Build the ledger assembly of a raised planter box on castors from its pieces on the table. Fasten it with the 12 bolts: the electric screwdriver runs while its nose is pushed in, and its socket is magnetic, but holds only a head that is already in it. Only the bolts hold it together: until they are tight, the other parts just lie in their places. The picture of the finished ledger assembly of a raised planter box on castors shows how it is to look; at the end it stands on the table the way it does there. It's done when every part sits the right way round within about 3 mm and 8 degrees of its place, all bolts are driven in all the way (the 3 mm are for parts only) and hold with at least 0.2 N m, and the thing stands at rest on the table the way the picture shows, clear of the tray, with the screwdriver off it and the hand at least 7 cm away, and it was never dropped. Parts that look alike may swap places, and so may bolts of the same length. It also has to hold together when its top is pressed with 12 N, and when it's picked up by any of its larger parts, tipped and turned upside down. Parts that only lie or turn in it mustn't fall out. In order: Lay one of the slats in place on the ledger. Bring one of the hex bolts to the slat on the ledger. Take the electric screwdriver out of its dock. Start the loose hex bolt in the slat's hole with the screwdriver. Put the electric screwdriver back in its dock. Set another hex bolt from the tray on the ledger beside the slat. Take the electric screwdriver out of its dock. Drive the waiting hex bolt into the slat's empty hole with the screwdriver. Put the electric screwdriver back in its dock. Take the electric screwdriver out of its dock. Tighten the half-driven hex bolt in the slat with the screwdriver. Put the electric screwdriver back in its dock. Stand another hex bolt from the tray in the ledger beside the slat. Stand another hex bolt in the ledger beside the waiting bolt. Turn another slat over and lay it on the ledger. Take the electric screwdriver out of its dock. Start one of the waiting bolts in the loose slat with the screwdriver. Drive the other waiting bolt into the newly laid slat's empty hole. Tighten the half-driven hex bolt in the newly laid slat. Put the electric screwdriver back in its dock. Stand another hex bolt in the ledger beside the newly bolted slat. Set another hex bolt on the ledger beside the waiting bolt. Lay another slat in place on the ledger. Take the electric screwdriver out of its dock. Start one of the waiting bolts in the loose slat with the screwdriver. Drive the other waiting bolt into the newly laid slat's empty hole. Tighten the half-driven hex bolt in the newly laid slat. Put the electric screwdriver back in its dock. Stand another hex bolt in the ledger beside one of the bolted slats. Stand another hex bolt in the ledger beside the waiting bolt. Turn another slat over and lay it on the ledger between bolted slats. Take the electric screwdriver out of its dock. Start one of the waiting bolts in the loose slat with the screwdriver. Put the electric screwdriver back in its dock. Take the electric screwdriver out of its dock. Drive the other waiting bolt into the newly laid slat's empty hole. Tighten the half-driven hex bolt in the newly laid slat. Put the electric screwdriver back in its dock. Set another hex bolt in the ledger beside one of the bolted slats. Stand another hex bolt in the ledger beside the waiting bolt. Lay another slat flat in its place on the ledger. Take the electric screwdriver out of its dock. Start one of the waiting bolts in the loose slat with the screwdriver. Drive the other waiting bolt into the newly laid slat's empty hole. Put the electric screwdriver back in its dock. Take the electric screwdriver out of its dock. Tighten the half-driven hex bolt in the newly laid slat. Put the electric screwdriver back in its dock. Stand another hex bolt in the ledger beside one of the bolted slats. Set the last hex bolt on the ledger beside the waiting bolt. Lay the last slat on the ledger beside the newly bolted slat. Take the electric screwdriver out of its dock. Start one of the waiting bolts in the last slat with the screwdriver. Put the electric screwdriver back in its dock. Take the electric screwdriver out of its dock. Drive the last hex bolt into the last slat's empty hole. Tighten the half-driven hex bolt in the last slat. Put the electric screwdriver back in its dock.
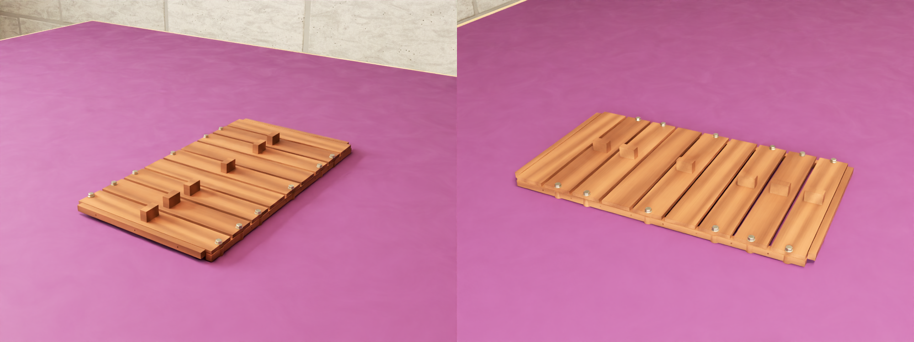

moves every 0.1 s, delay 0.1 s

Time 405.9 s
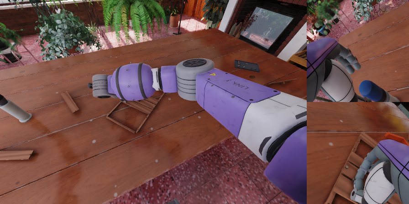C550 R472612356503600506549494587000t518540605i520553607m506545563r490543556e531548319 L356554329502600500564499423058t515490624i521417625m504417625r487416622e396539249 E477550

Rt500498500i500502500
Rt500497500i500503500
Ri500503500m500499504r500499503
Ri499503500m500498507r500499505
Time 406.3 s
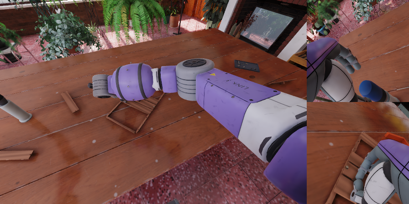C550 R472612357503600506549494587000t518539606i519555607m506545563r490543556e531548319 L356554329502600500564499423058t515490624i521417625m504417625r487416622e396539249 E477550

Rt499499500m500498507r500499505
Rm500500506r500499506
Rt500499501m500500502r500499505
R500501500t500499501m500500502r500499504
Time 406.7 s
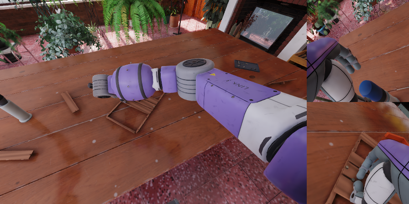C550 R472612357503600506549494587000t518537606i519558608m506543570r490542561e531548319 L356554329502600500564499423058t515490624i521417625m504417625r487416622e396539249 E477550

R500502500m500500502
R500503500r500500501
R500504500m500501502r500500501
hold
